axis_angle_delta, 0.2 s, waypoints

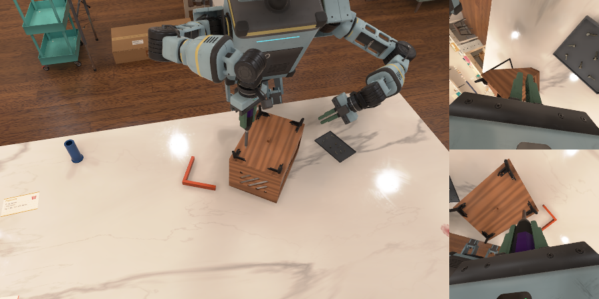R 532 -213 332, 0 0 -100, 56 -83 0, 29. L 391 143 129, -20 -71 -68, 70 38 -60, 8. Base. Camera 1256 -431 1082, -63 13 -76, 20 98 -1

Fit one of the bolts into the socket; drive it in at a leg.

right position: 1.4 -2.9 -1.0; rotation: -0.57 0.42 -0.70 0.6; gripper: 0.0
left position: 0.2 1.0 -1.0; rotation: 0.09 -0.72 -0.69 21.5; gripper: 0.9
base: -0.1 0.0 0.0
